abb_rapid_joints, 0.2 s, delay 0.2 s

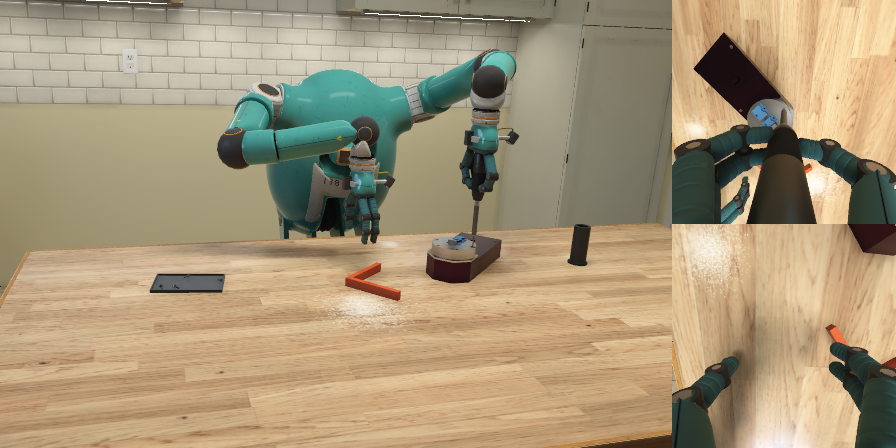R joints 93 43 -56 103 79 -102 69, 481 -65 80, 0 0 -100, 99 12 0, 100, tips 0 -59 146, 12 58 147, -12 58 146. L joints 135 47 -109 59 -57 84 33, 636 156 207, -1 0 -100, 100 -1 -1, 19, tips 0 20 129, 12 -17 130, -12 -15 130. Torso joints 391. Base. Camera 1915 -524 527, -92 26 -28, 26 97 4
T_ROB_R: MoveAbsJ [93.5,43.4,-56.3,102.9,79.1,-101.7,69.1], vmax, fine, tool0;
T_ROB_R: g_MoveTo 99.8;
T_ROB_R: Set_thumb [0.0,-59.1,145.6];
T_ROB_R: Set_index [11.5,57.7,146.5];
T_ROB_R: Set_middle [-11.5,58.0,146.5];
T_ROB_L: MoveAbsJ [135.3,46.6,-108.8,58.9,-57.1,84.2,33.0], vmax, fine, tool0;
T_ROB_L: g_MoveTo 19.1;
T_ROB_L: Set_thumb [0.0,20.1,129.1];
T_ROB_L: Set_index [11.5,-17.1,130.2];
T_ROB_L: Set_middle [-11.5,-15.1,130.3];
Set_torso [390.9];
Set_base [0.0,0.0,0.0];

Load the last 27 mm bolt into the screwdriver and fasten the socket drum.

T_ROB_R: Set_thumb [0.0,-59.6,145.1];
T_ROB_R: Set_index [11.5,58.0,146.0];
T_ROB_R: Set_middle [-11.5,57.4,146.2];
T_ROB_L: MoveAbsJ [135.1,46.3,-108.8,58.4,-57.2,84.3,32.8], vmax, fine, tool0;
T_ROB_L: g_MoveTo 4.0;
T_ROB_L: Set_thumb [0.0,7.2,121.3];
T_ROB_L: Set_index [11.5,-3.3,123.2];
T_ROB_L: Set_middle [-11.5,-5.6,126.1];
